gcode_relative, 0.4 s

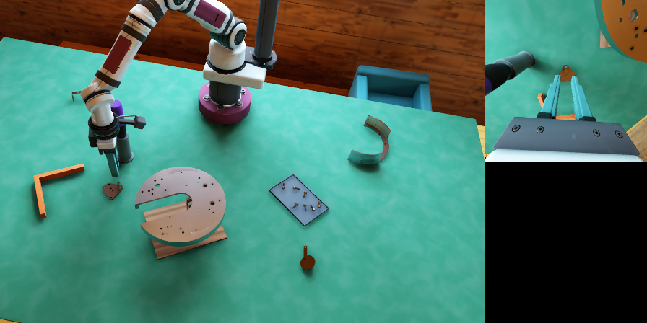R 393 -214 94, 2 2 -100, 95 32 2, 21. Camera 1067 175 1042, -63 -6 -77, -18 98 7

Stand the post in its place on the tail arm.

G91 G1 X0.4 Y0.7 Z-26.5 A-0.5 B0.7 C-0.8 S21.4
